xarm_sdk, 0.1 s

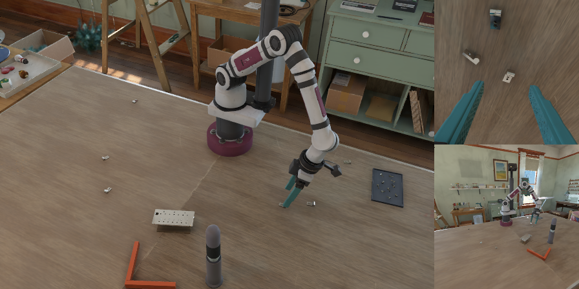R 198 291 812, 8 -28 -96, 97 24 1, 60. Camera 989 457 1718, -66 -34 -67, -45 89 -1
arm.set_servo_cartesian([197.7, 290.9, 812.0, 179.2, 16.9, 103.8])
arm.set_gripper_position(632)

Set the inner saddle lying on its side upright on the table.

arm.set_servo_cartesian([167.3, 298.7, 822.1, 179.0, 15.8, 95.3])
